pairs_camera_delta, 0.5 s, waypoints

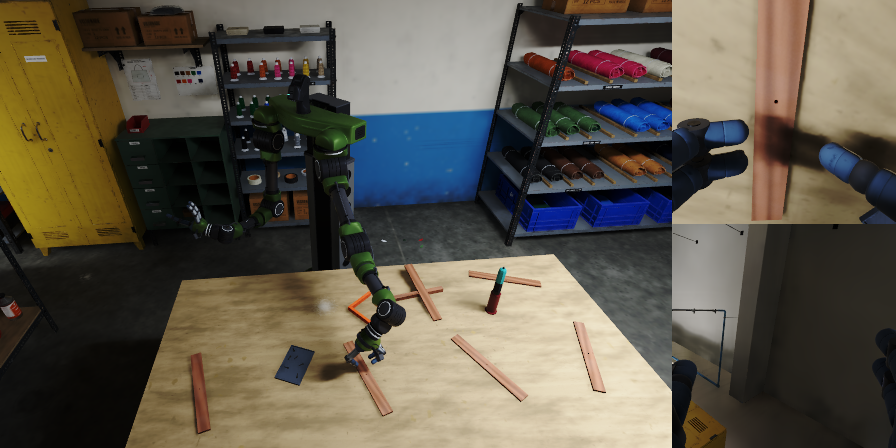R -707 -59 1775, -54 -58 -61, 84 -31 -45, 126, tips 0 -75 146, 12 74 147, -12 74 147. L 97 489 1375, -9 84 53, -91 15 -38, 45, tips 0 32 129, 12 -31 131, -12 -31 131. Base. Camera 2000, -1 -82 -57

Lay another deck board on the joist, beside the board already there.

R: position x=+0 y=+0 z=+0 rotation rx=+0.0 ry=+0.0 rz=-0.1 thumb thumb_x=+0 thumb_y=+0 thumb_z=+0 index index_x=+0 index_y=+0 index_z=+0 middle middle_x=+0 middle_y=+0 middle_z=+0 | L: position x=-2 y=+40 z=+45 grip=+1 thumb thumb_x=+0 thumb_y=+0 thumb_z=+0 index index_x=+0 index_y=+0 index_z=+0 middle middle_x=+0 middle_y=+0 middle_z=+0 | base forward=+0 left=+0 turn_left=+0.0
